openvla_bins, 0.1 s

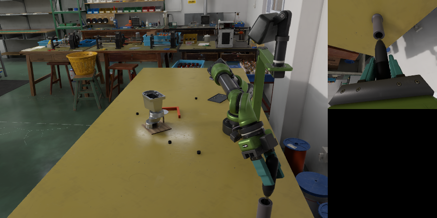R 294 185 707, 37 92 -11, 80 -26 54, 37. Camera 648, -4 -92 -39

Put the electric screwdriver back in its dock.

128 135 130 128 128 128 74
